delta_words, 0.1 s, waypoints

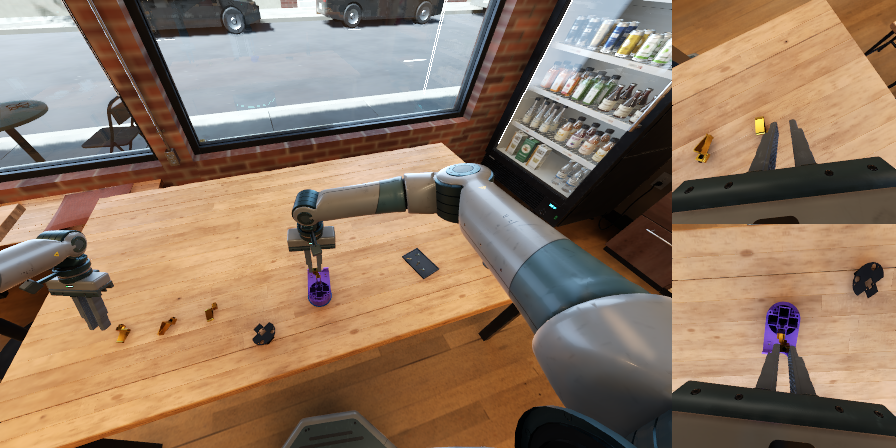R -66 672 446, 0 100 0, -100 0 -9, 16. L -679 721 284, -1 92 -40, -100 0 3, 21. Base. Camera 772, 0 73 69, 100 0 0

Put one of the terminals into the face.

R right 1 down 3 close 15 L right 1 away 1 tipaway 0 B500501500
